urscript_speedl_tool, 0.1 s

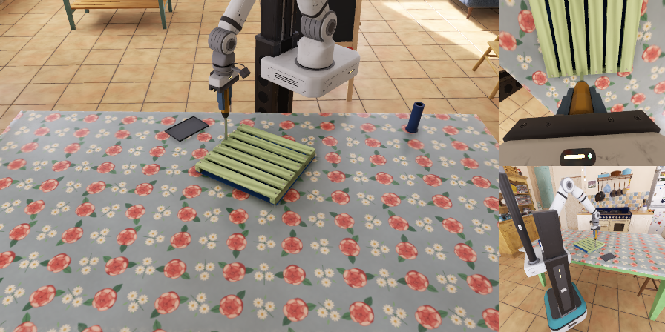R -85 725 1205, -1 100 1, -52 0 -85, 29. Base. Camera 1672, 0 64 77, 100 0 0

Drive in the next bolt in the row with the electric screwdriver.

speedl(in_tool([0.008, -0.094, -0.067, 0.00, 0.00, 0.00]), a=5)
rq_move(235)
set_base([0.000, 0.000, 0.00])
